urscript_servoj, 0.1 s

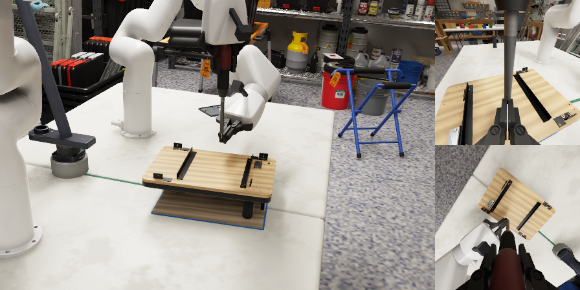R joints 8 5 40 92 -5 82 98, 422 24 355, 5 0 -100, -76 -64 -4, 34. L joints 123 -38 -107 133 47 49 -128, 434 52 164, -24 -90 -36, -97 26 1, 2. Camera 670 -1010 610, -22 89 -40, 96 26 5
servoj([0.1310, 0.0913, 0.6978, 1.5999, -0.0917, 1.4366, 1.7077]) # right
rq_move(158) # right
servoj([2.1539, -0.6600, -1.8750, 2.3141, 0.8150, 0.8475, -2.2294]) # left
rq_move(250) # left

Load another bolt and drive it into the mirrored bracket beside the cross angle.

servoj([0.1302, 0.0964, 0.6979, 1.5905, -0.0849, 1.4466, 1.7049]) # right
rq_move(255) # right
rq_move(241) # left
